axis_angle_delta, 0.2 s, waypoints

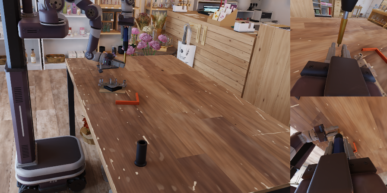R 500 -66 1068, 1 2 -100, 87 -50 0, 34. L 488 -63 885, 84 -50 -20, -51 -86 0, 23. Base. Camera -26 -1707 1426, 35 84 -40, 93 -36 7

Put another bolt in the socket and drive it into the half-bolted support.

right position: -0.3 -0.2 0.6; rotation: 0.88 -0.06 0.46 0.1; gripper: 2.4
left position: -1.0 -0.3 -1.0; rotation: 0.49 0.61 -0.62 3.7; gripper: 1.3
base: 0.0 0.0 0.0
